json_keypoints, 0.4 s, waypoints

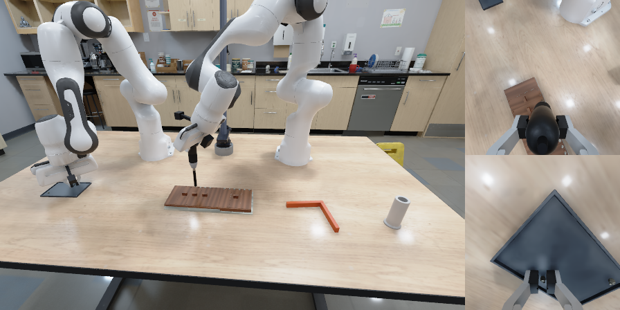R 361 -585 16, 0 0 -100, 72 -69 0, 9. L 358 -66 203, -22 -48 -85, -91 42 0, 33. Camera 1050 144 532, -88 -8 -46, -9 100 -1
{"right": {"points": [361.0, -584.8, 136.1, 350.6, -574.5, 16.1, 371.8, -594.8, 16.1]}, "left": {"points": [384.7, -7.5, 304.9, 333.7, -54.5, 203.4, 381.8, -76.9, 203.5]}}

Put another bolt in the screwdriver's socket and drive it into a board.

{"right": {"points": [360.3, -584.9, 135.8, 350.9, -575.7, 15.8, 370.0, -593.9, 15.8]}, "left": {"points": [384.1, -7.3, 305.7, 347.7, -61.2, 204.3, 367.1, -70.1, 204.3]}}
